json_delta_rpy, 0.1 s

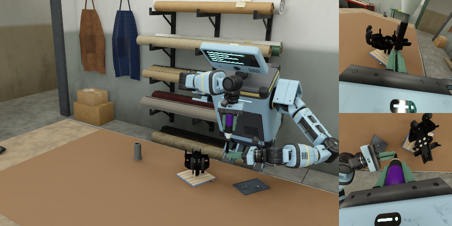R 491 94 278, 3 0 -100, 26 -97 0, 34. L 488 105 137, 16 -97 -19, -99 -17 0, 4. Base. Camera 1863 639 822, -80 -51 -31, -54 84 2

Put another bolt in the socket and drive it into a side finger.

{"right": {"position": {"x": 0.2, "y": 0.0, "z": 2.4}, "grip": 0.00}, "left": {"grip": 0.00}}
